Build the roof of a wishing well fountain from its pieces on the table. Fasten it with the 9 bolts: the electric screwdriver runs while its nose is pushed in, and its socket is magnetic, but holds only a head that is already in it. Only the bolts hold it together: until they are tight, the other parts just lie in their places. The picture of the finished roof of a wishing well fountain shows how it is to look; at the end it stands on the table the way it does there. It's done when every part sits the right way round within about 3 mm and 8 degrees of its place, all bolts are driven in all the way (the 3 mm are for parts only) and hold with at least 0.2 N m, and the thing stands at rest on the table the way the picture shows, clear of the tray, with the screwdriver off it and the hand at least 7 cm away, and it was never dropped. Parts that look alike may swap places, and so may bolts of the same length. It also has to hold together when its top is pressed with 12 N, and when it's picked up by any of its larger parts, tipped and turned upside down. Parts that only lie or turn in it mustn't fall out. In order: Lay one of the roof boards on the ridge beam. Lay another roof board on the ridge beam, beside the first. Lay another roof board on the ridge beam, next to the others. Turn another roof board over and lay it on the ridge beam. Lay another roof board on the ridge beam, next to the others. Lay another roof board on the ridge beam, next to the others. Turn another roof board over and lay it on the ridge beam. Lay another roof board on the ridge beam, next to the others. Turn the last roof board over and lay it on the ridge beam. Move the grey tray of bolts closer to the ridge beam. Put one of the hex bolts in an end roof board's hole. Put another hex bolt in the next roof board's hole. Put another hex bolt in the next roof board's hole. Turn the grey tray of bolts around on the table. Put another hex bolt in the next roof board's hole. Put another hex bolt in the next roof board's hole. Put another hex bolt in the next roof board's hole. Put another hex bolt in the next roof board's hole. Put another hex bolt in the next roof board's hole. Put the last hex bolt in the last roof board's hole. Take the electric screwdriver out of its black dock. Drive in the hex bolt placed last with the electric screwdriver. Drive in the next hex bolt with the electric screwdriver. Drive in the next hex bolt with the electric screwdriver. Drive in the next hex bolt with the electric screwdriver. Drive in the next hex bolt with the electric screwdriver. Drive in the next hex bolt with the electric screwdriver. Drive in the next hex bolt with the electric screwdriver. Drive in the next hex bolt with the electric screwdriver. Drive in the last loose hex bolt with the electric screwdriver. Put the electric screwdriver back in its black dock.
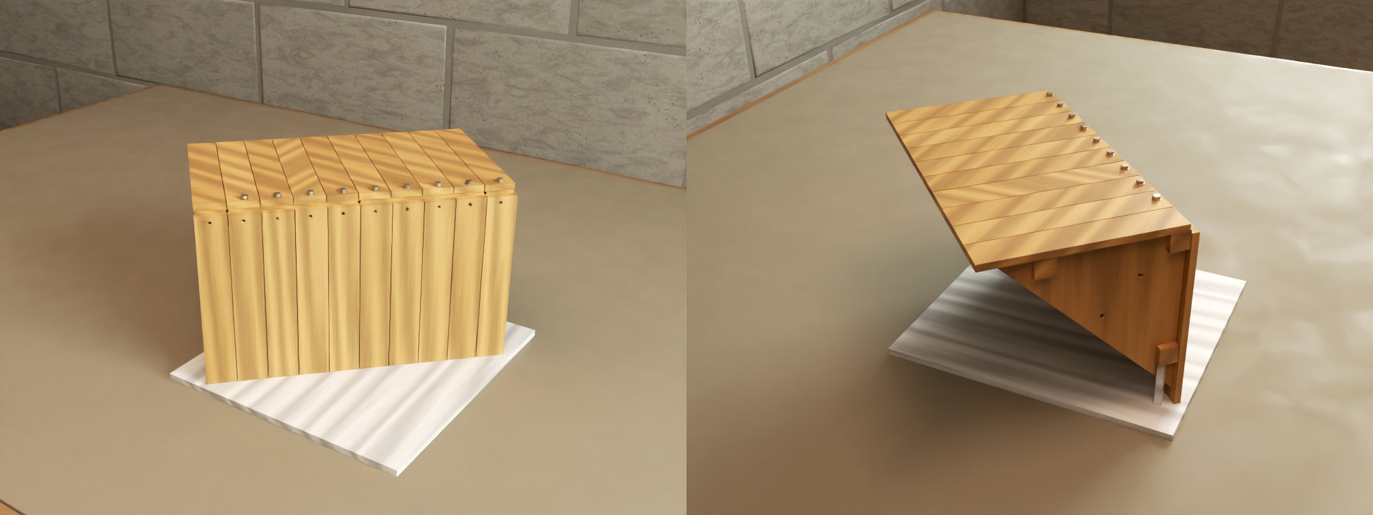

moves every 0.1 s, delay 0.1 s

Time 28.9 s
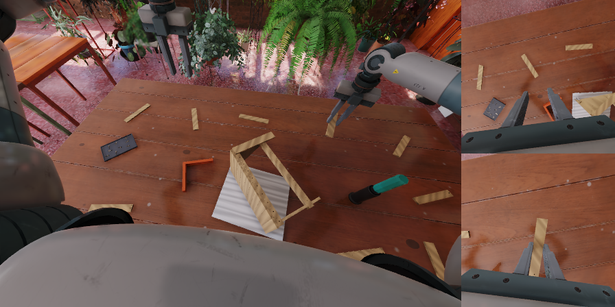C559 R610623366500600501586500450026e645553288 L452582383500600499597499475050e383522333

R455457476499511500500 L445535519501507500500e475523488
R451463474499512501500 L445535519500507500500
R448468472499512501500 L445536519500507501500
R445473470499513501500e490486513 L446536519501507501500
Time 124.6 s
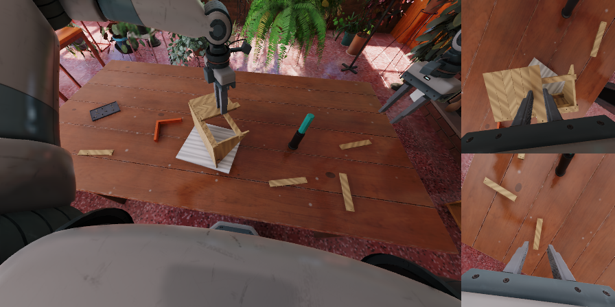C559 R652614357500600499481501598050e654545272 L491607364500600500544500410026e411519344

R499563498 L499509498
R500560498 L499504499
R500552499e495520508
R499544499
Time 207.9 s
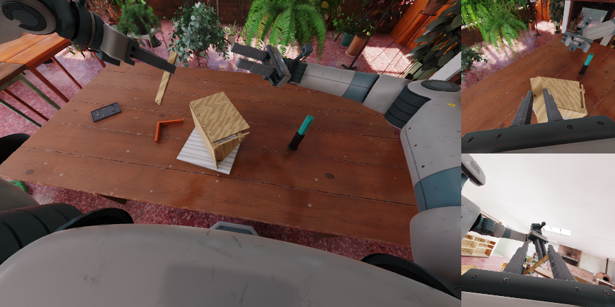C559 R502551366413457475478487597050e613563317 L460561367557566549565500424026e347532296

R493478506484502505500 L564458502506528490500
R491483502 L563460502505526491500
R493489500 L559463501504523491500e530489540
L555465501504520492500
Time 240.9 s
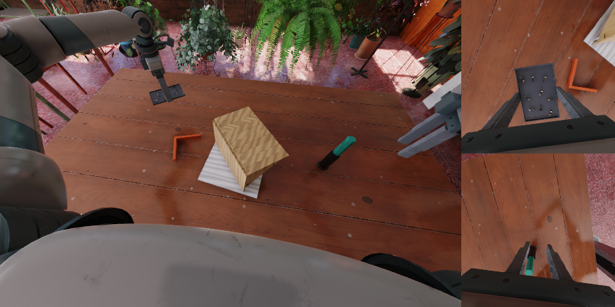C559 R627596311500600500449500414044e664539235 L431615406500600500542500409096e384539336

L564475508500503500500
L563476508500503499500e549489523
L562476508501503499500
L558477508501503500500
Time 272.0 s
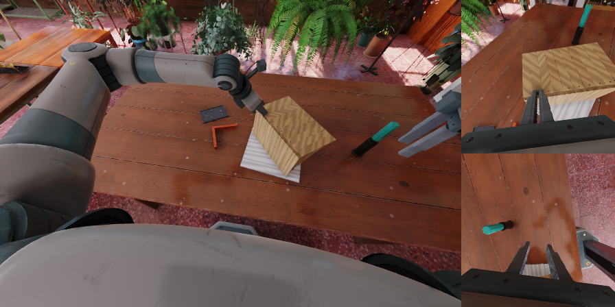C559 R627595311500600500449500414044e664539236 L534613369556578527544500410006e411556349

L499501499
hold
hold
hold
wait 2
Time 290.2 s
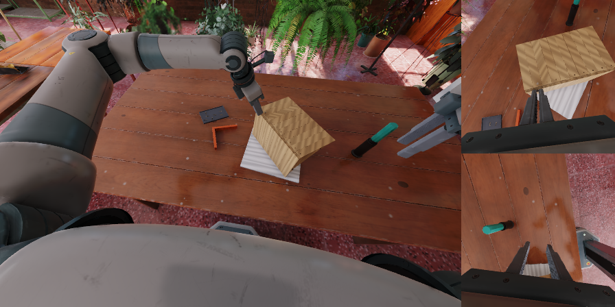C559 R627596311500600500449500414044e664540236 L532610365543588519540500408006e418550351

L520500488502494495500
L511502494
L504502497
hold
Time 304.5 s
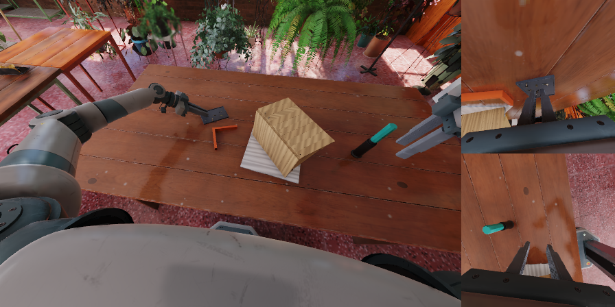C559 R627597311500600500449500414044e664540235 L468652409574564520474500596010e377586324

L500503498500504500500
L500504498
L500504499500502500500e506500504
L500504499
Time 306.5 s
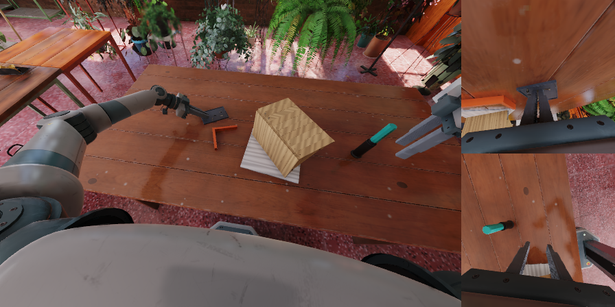C559 R627598311500600500449500414044e664540235 L468656409575564517478500597006e379588325

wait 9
L501495498
L504486496
L511474491503504501500
L520466483507511503500
L528463476512519505500
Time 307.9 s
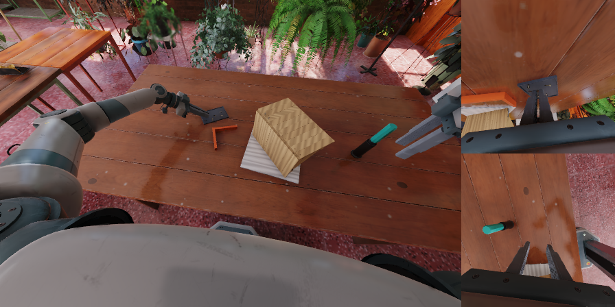C559 R627598311500600500449500414044e664540235 L470651407575564516480498598006e377585325

L533463472517526506500
L534466470520531507500
L533471471522533508500e511485514
L531474473523533508500
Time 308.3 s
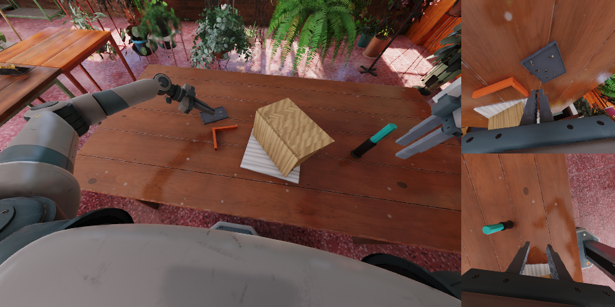C559 R627598311500600500449500414044e664540235 L480640399574567509506481598006e377581327

L529477475523533508500
L528478476523533508500
L526480477524533508500
L525482478524533507500
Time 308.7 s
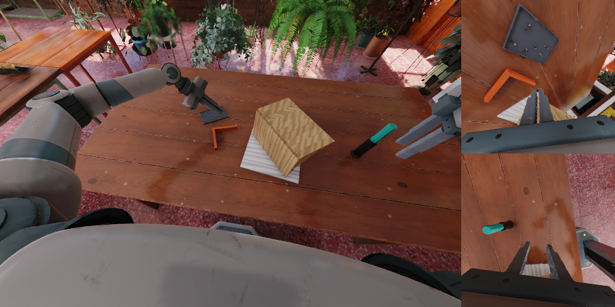C559 R627597311500600500449500414044e664540235 L491631389568573499549456575006e383574333

L525483478525533507500
L525484479525532507500e518486514
L525484479525532507500
L525485480525532507500
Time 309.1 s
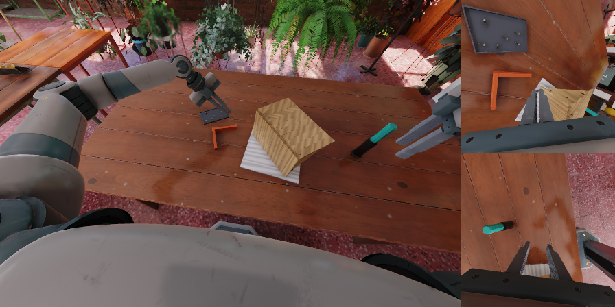C559 R627598311500600500449500414044e664540235 L499627383562579497572445541006e387572337

L525485480525532507500
L526484480526531507500
L526485479526531507500
L528484479526531507500e524482514
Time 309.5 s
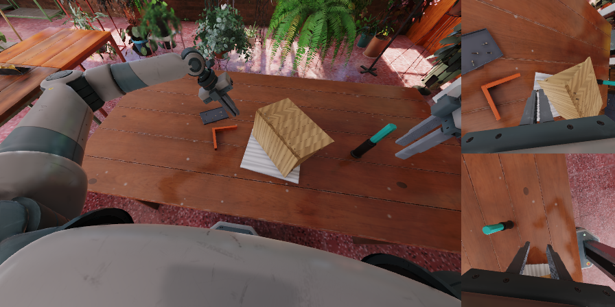C559 R627598311500600500449500414044e664540235 L509621375554584501584447488006e395566342

L529484479526531507500
L531483478526531507500
L533483477526531507500
L535483476526530507500
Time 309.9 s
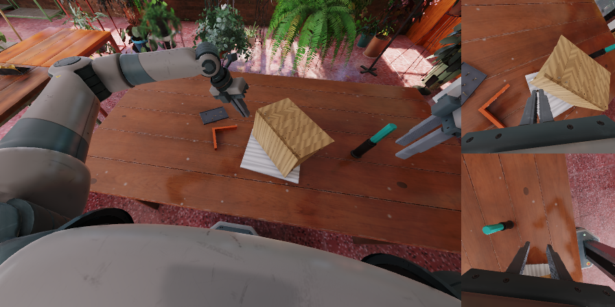C559 R627598311500600500449500414044e664540235 L519616368548587509574465443006e404559347

L537484475525528507500
L537486476522524506500
L535490478518520505500e539484510
L529494483513514503500
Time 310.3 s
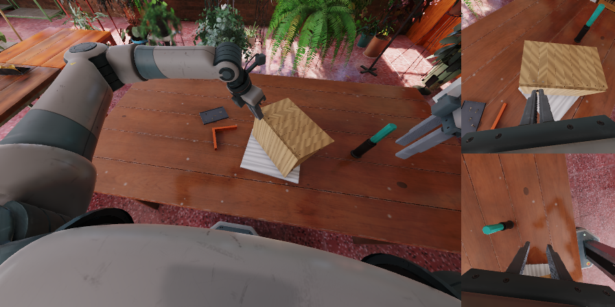C559 R627598311500600500449500414044e664540235 L532611360546587519553490416006e418554351

L523500487507508502500
L515502492
L507502496501501500500
hold
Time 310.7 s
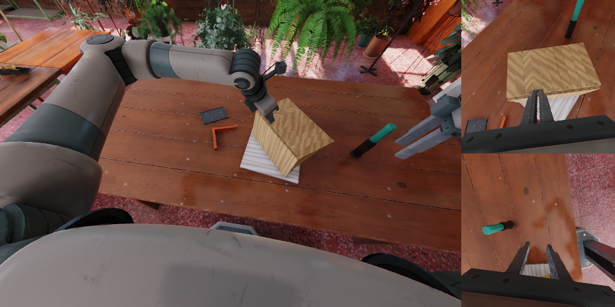C559 R627598311500600500449500414044e664540236 L540611356546586522545499411006e425553352

hold
L499499499
hold
hold
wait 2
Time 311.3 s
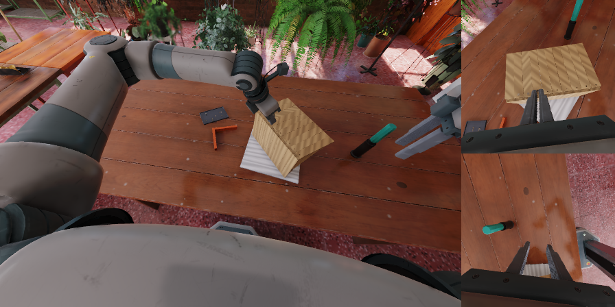C559 R627598311500600500449500414044e664540235 L540612356546586522545499410006e425553352

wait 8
L499500499
L499502499501500500500
L499503499
L498503499
L498502499
L498502499
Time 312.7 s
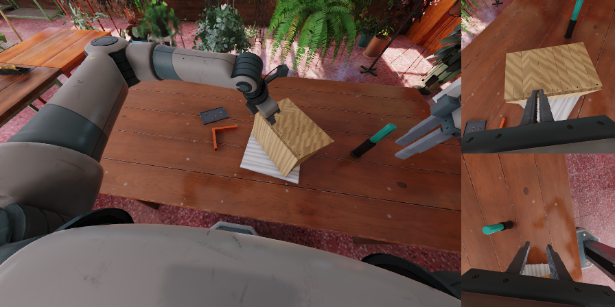C559 R627598311500600500449500414044e664540235 L540613356546586523545500410006e425554352

L499502499
hold
L499501499
L499501499
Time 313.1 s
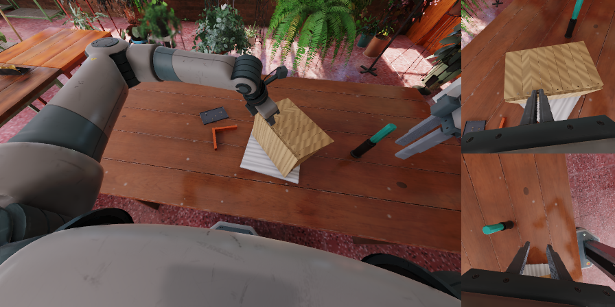C559 R627598311500600500449500414044e664540235 L540614356546586523545500410006e425554352

L499501499
L499501500
L499501500
L499502499
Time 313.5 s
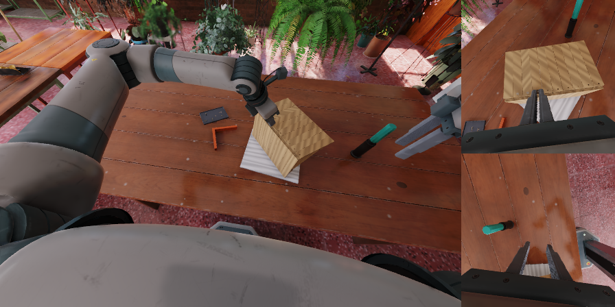C559 R627598311500600500449500414044e664540235 L540614356546586523545500410006e425555352

L499502499
L499502499
L499501499
hold
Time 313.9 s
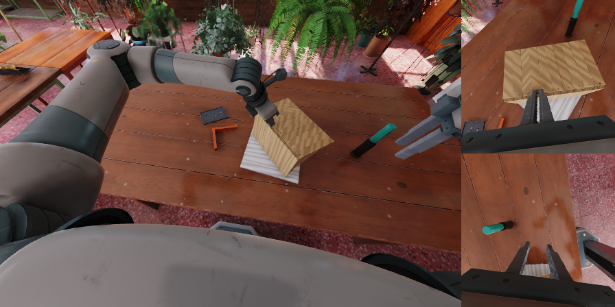C559 R627598311500600500449500414044e664540235 L540615356546586523545500410006e425556352

hold
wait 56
L499499499500500500514
L499499499500500500506
hold
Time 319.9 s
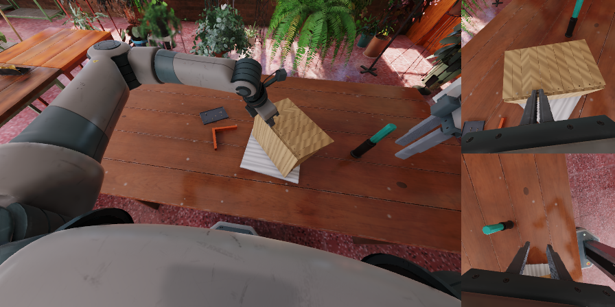C559 R627598311500600500449500414044e664540235 L540615356546586523545500410020e425556352

hold
hold
L498498499
L498495498
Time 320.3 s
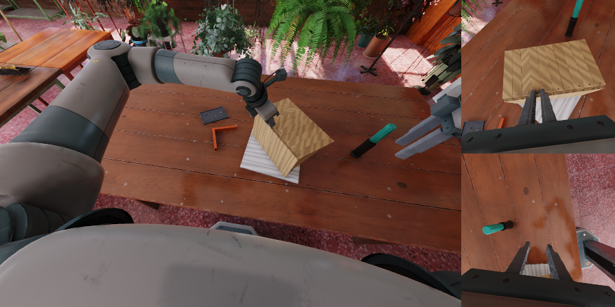C559 R627598311500600500449500414044e664540235 L540615356546586523545500410012e425556352

L497492498
L494489499
L488487505
L481489514500500501500
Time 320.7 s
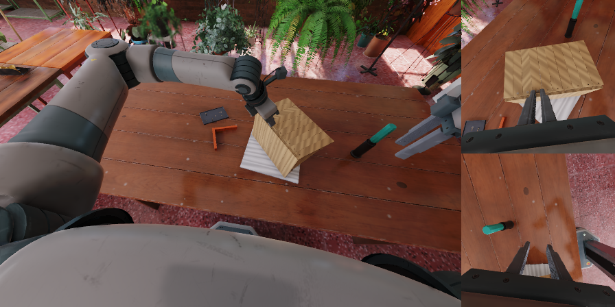C559 R627598311500600500449500414044e664540235 L539613356546586523545500410012e423554352

L470497526498501503500
L460506535497501505540
L454514540496502508540
L451519541495502509540e478498494
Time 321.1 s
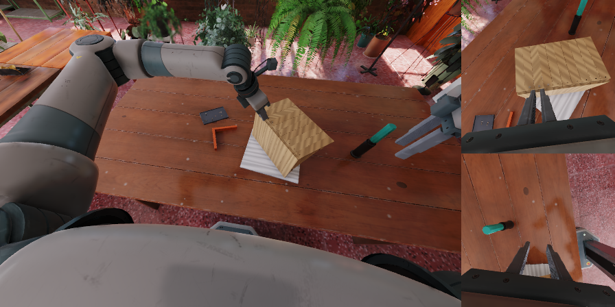C559 R627598311500600500449500414044e664540236 L529613365543588520544500410036e414552350

Re500501502 L450522542495502511540
L450525542494502512540
L450528541494502513538
L451527541494502513500e503502501
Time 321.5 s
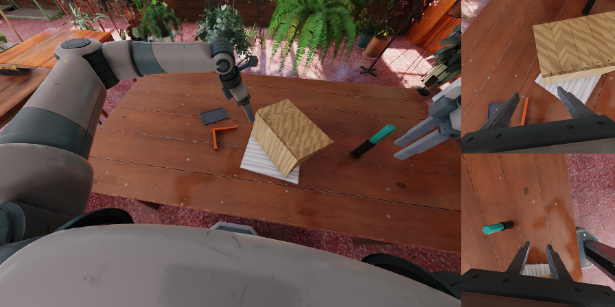C559 R627599311500600500449500414044e664541235 L515620378533593514541499409101e410553349

L451529540495502514500
L452530540495502514500
L452531540495502513500
L453532539495501512500
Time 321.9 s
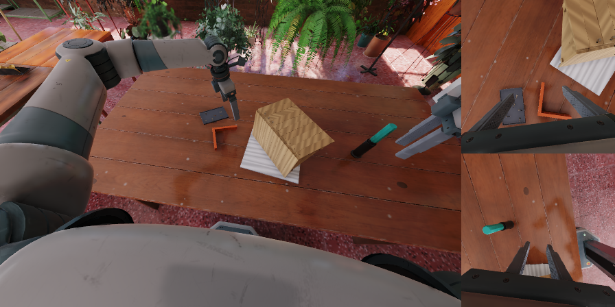C559 R627598311500600500449500414044e664541235 L498630393518598507539499408128e411554349

L456534536496501511500
L460534533497501510500
L467532528499501508500
L474528522500501505500e518513502
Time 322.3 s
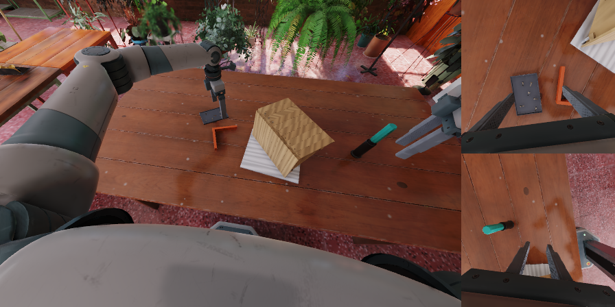C559 R627598311500600500449500414044e664541235 L482643408504600500537498407128e418560350

L482524514
L488519509
L494513504
hold
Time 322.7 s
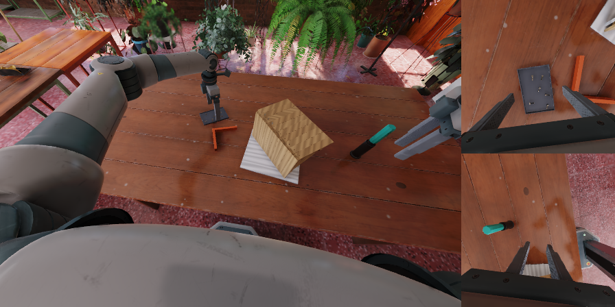C559 R627599311500600500449500414044e664541235 L476652413501600500536499407128e421565350

hold
hold
hold
hold
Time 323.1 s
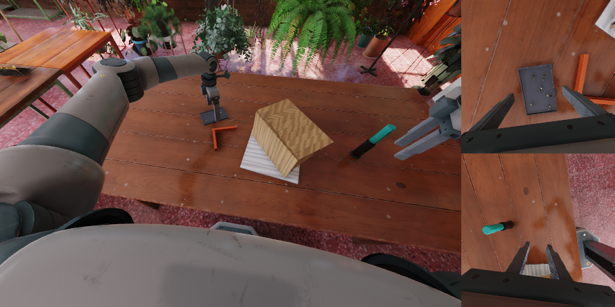C559 R627599311500600500449500414044e664541235 L476653413501600500536500407128e421565350

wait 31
L499500499500500500490
L499507498
L498516498
L498520498500499500500
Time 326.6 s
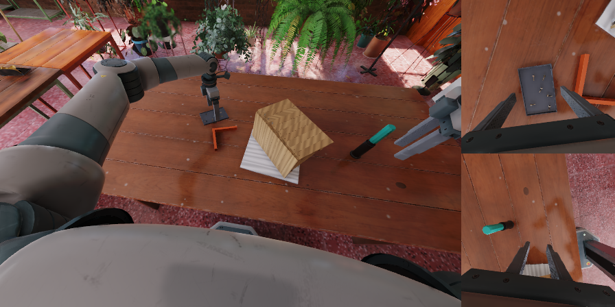C559 R627599311500600500449500414044e664541235 L476654413501600500536500407118e421565350

L498518499
L499511500
hold
L499501499
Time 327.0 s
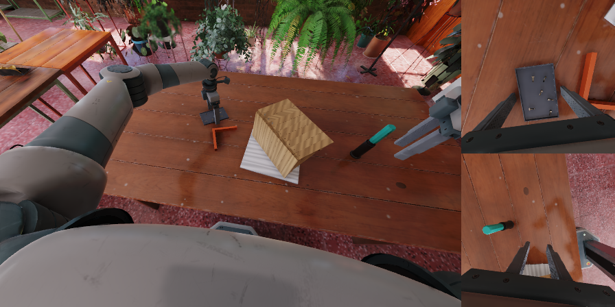C559 R627599311500600500449500414044e664541235 L476660413501600500537500407118e423569349

L499499499500500500460
L499499499500500500460
L499499499500500500460
L499499499500500500490
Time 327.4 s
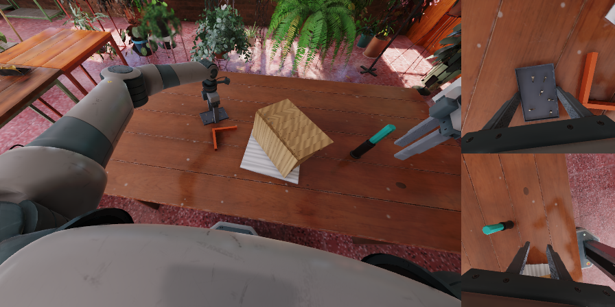C559 R627599311500600500449500414044e664541235 L476661413500600500537500407096e423569350

L499499499500500500490
L499499499500500500490
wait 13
L498497499
L493490497
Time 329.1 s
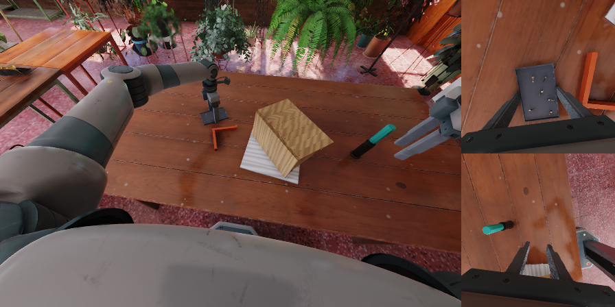C559 R627599311500600500449500414044e664541235 L476661413500600500537500407096e423569350

L486483495
L475477491500497500500
L468477488500492500500
L471481488500480500500e472489494
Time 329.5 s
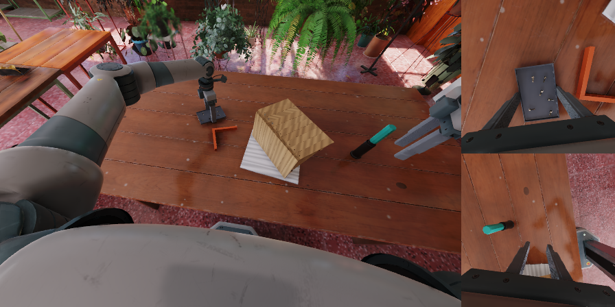C559 R627599311500600500449500414044e664541235 L469656410500600500540500409096e414566348

L479487492500470499500
L488491495500463499500
L491495496500460500500e495499499
L492496496500459500500
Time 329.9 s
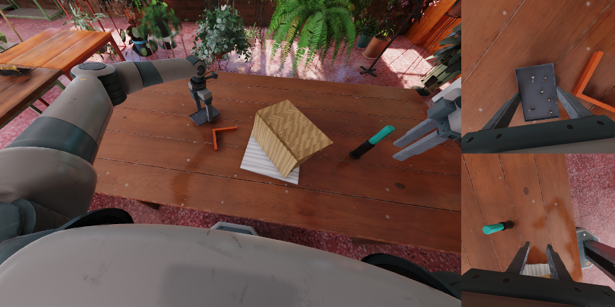C559 R627600311500600500449500414044e664541235 L464655409500600500569500427096e408566347

L492495496500460500500
L492496496500460500500e497500500
L492496497500460500500
L493496497500460500500
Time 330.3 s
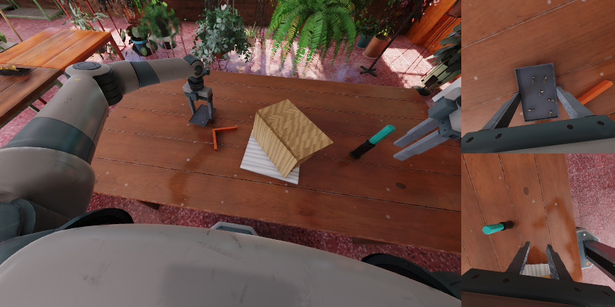C559 R627599311500600500449500414044e664541235 L461654408500600500597500474096e405565346

L494496497500460499500e497500499
L494497496500459499500
L493497496500459500500
L493497496500459500500e498500499
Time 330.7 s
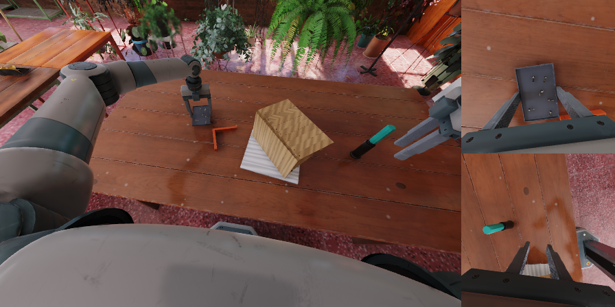C559 R627599311500600500449500414044e664541235 L459654407501600500599499517096e404565345

L493496497500460500500
L493496497500460500500
L493497496500460500500e497501499
L493497496500459500500
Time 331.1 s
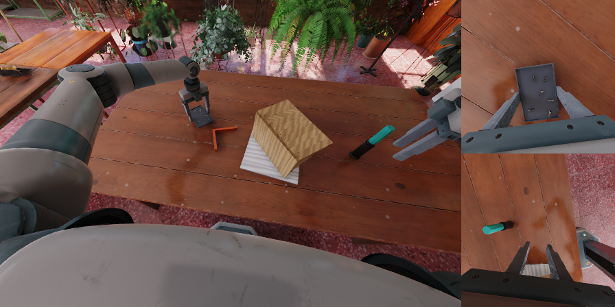C559 R627600311500600500449500414044e664541235 L457655406500600500579500561096e402566344

L493497497500459500500
L493497497500459500500e497501499
L493498497500460500500
L493499496501460500500e496500499
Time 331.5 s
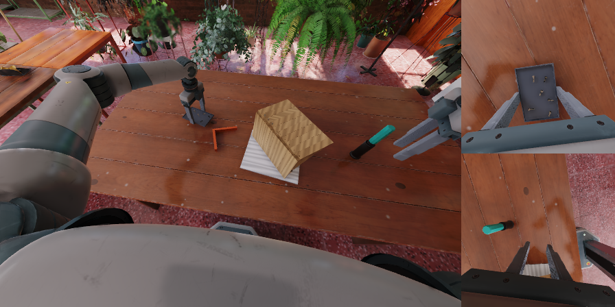C559 R627599311500600500449500414044e664541235 L454655405500600500535500594096e399566343

L493499496501460500500
L493499496500461500500
L493499496500464500500
L494500497500469500500e498502499
